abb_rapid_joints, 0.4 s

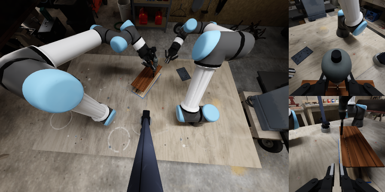R joints 2 31 81 57 62 18, 512 -157 174, -75 44 -49, 50 86 0, 10. L joints 22 0 108 100 44 -102, 360 -32 286, -36 -63 -68, -87 50 -1, 31. Camera -103 4 839, 37 3 -93, 7 -100 0
T_ROB_R: MoveAbsJ [2.2,31.3,81.4,56.7,62.4,17.6], vmax, fine, tool0;
T_ROB_R: g_MoveTo 10.0;
T_ROB_L: MoveAbsJ [21.8,0.0,108.3,99.7,43.7,-101.9], vmax, fine, tool0;
T_ROB_L: g_MoveTo 31.1;

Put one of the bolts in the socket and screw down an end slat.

T_ROB_R: MoveAbsJ [3.3,29.9,86.7,60.9,61.5,18.3], vmax, fine, tool0;
T_ROB_L: MoveAbsJ [21.6,0.0,109.3,100.6,43.6,-102.1], vmax, fine, tool0;
T_ROB_L: g_MoveTo 10.2;
